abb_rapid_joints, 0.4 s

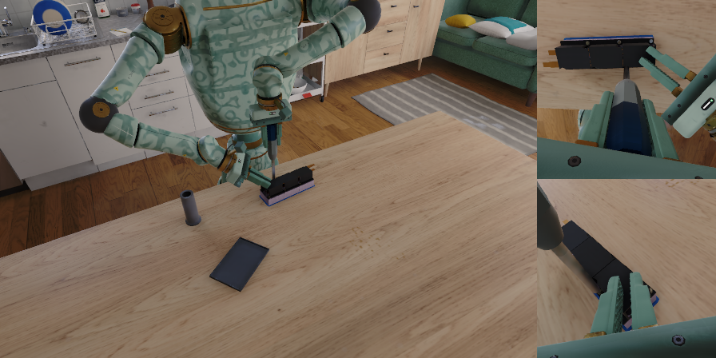R joints 62 53 -111 118 -18 -22 -96, 370 -93 832, 42 71 -57, 86 -51 1, 10. L joints 105 0 -111 103 116 -80 113, 344 -54 952, 0 0 -100, -19 -98 0, 29. Torso joints 354. Base. Camera 1135 -427 1517, -71 32 -63, 45 89 -5
T_ROB_R: MoveAbsJ [61.7,53.4,-111.2,117.6,-18.2,-22.1,-95.9], vmax, fine, tool0;
T_ROB_R: g_MoveTo 10.0;
T_ROB_L: MoveAbsJ [104.6,-0.3,-111.3,103.4,116.2,-79.8,113.3], vmax, fine, tool0;
T_ROB_L: g_MoveTo 28.8;
Set_torso [354.3];
Set_base [0.0,0.0,0.0];

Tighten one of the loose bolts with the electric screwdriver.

T_ROB_R: MoveAbsJ [61.8,53.1,-111.6,117.1,-17.8,-22.1,-95.9], vmax, fine, tool0;
T_ROB_L: MoveAbsJ [108.9,0.4,-108.7,104.4,121.7,-81.9,113.0], vmax, fine, tool0;
T_ROB_L: g_MoveTo 0.0;
Set_base [0.1,0.2,0.0];
